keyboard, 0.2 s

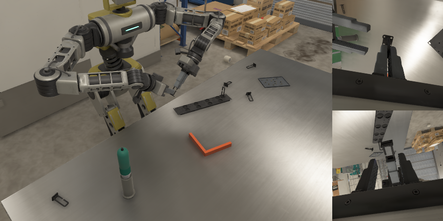R 6 643 959, 57 59 57, -70 -1 71, 39. L 51 653 1005, -51 70 -50, 50 71 49, 4. Base. Camera 1590, 0 62 78, 100 0 0

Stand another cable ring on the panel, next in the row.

R> a1 s1 L> x4
